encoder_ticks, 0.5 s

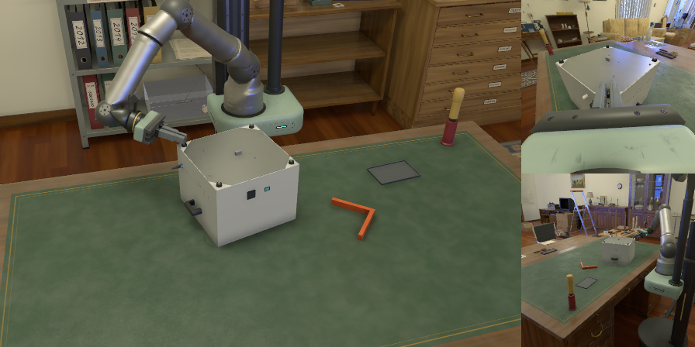R joints 62 42 6 92 61 98 39, 456 -297 217, 51 83 -20, 86 -51 7, 6. Torso joints 431. Base. Camera 1849 -495 1065, -78 25 -57, 29 96 2
2753,2521,2111,3091,2738,3162,2488,6,431,0,0,2048

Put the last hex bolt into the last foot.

2753,2525,2111,3092,2737,3160,2484,0,431,0,0,2048
